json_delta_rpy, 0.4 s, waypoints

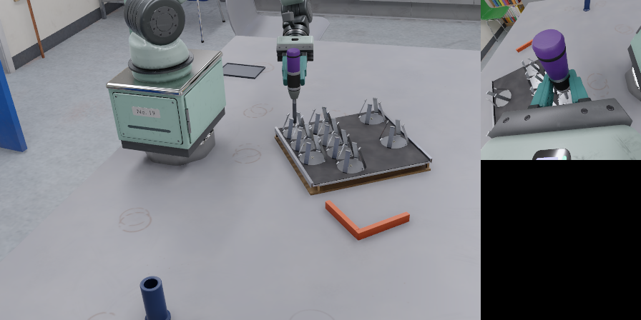R 302 102 187, 20 -84 -50, -97 -23 1, 32. Camera 714 -1230 812, -34 78 -52, 93 36 -7

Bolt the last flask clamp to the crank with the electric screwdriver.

{"arm": {"position": {"x": -0.5, "y": 2.2, "z": -22.9}, "rotation": {"roll": -0.1, "pitch": 0.0, "yaw": 0.0}, "grip": 0.00}}
